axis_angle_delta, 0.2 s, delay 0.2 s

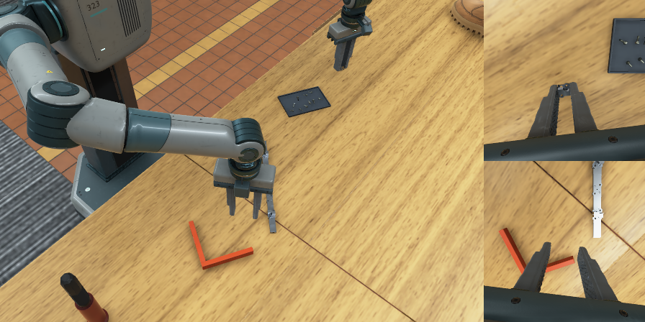R 707 -141 108, 1 -1 -100, 86 51 0, 45. L 569 522 58, 0 0 -100, -36 -93 0, 19. Base. Camera 1058 -568 1020, -39 47 -79, 76 65 0

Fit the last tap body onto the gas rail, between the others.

right position: -3.0 -10.6 4.9; rotation: 0.00 0.03 -1.00 15.7; gripper: 5.1
left position: 2.6 -11.0 0.3; rotation: 0.00 0.01 -1.00 5.1; gripper: 0.0
base: 0.0 0.0 0.0
